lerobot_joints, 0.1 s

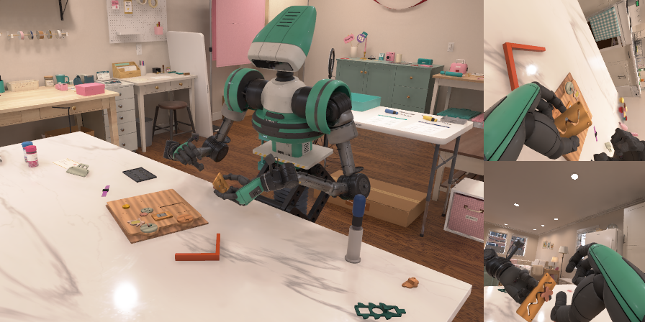R joints 13 23 -10 109 111 -55 -46, 453 -32 212, 1 91 -41, 49 36 80, 20, tips 17 23 106, 17 71 108, 6 43 74, -10 40 65, -22 39 60. L joints 1 21 -2 125 63 -58 81, 465 76 171, 13 -99 -1, -79 -11 60, 27, tips 16 -18 125, 15 -75 126, 6 -45 65, -10 -43 57, -22 -41 52. Torso joints 230. Base. Camera 1370 989 713, -70 -64 -34, -68 73 2
{"right_j1.pos": 13.5, "right_j2.pos": 22.6, "right_j3.pos": -9.6, "right_j4.pos": 109.4, "right_j5.pos": 111.2, "right_j6.pos": -54.8, "right_j7.pos": -45.6, "right_grip.pos": 20, "right_thumb_x.pos": 16.6, "right_thumb_y.pos": 22.6, "right_thumb_z.pos": 106.3, "right_index_x.pos": 17.1, "right_index_y.pos": 71.3, "right_index_z.pos": 107.6, "right_middle_x.pos": 6.3, "right_middle_y.pos": 43.2, "right_middle_z.pos": 74.3, "right_ring_x.pos": -9.7, "right_ring_y.pos": 39.8, "right_ring_z.pos": 65.4, "right_little_x.pos": -21.5, "right_little_y.pos": 38.9, "right_little_z.pos": 59.7, "left_j1.pos": 0.7, "left_j2.pos": 21.0, "left_j3.pos": -2.1, "left_j4.pos": 124.8, "left_j5.pos": 63.5, "left_j6.pos": -57.9, "left_j7.pos": 80.7, "left_grip.pos": 28, "left_thumb_x.pos": 15.9, "left_thumb_y.pos": -17.7, "left_thumb_z.pos": 124.8, "left_index_x.pos": 14.8, "left_index_y.pos": -74.5, "left_index_z.pos": 125.6, "left_middle_x.pos": 6.5, "left_middle_y.pos": -44.8, "left_middle_z.pos": 64.8, "left_ring_x.pos": -10.3, "left_ring_y.pos": -42.5, "left_ring_z.pos": 57.4, "left_little_x.pos": -21.7, "left_little_y.pos": -41.2, "left_little_z.pos": 52.5, "t1.pos": 229.9, "forward.pos": 0.0, "left.pos": 0.0, "turn_left.pos": 0.0}

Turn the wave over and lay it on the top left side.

{"right_j1.pos": 13.5, "right_j2.pos": 22.6, "right_j3.pos": -9.6, "right_j4.pos": 109.4, "right_j5.pos": 111.3, "right_j6.pos": -54.9, "right_j7.pos": -45.7, "right_grip.pos": 20, "right_thumb_x.pos": 17.1, "right_thumb_y.pos": 22.6, "right_thumb_z.pos": 106.7, "right_index_x.pos": 17.1, "right_index_y.pos": 71.5, "right_index_z.pos": 107.6, "right_middle_x.pos": 6.3, "right_middle_y.pos": 43.2, "right_middle_z.pos": 74.5, "right_ring_x.pos": -9.7, "right_ring_y.pos": 39.8, "right_ring_z.pos": 65.6, "right_little_x.pos": -21.0, "right_little_y.pos": 38.9, "right_little_z.pos": 59.3, "left_j1.pos": -2.2, "left_j2.pos": 15.5, "left_j3.pos": -4.1, "left_j4.pos": 122.5, "left_j5.pos": 73.2, "left_j6.pos": -51.1, "left_j7.pos": 70.7, "left_grip.pos": 12, "left_thumb_x.pos": 16.3, "left_thumb_y.pos": -25.7, "left_thumb_z.pos": 124.1, "left_index_x.pos": 16.0, "left_index_y.pos": -67.5, "left_index_z.pos": 124.6, "left_middle_x.pos": 6.5, "left_middle_y.pos": -44.4, "left_middle_z.pos": 64.8, "left_ring_x.pos": -10.7, "left_ring_y.pos": -42.1, "left_ring_z.pos": 56.9, "left_little_x.pos": -21.3, "left_little_y.pos": -41.1, "left_little_z.pos": 52.4, "t1.pos": 229.9, "forward.pos": 0.0, "left.pos": 0.0, "turn_left.pos": 0.0}
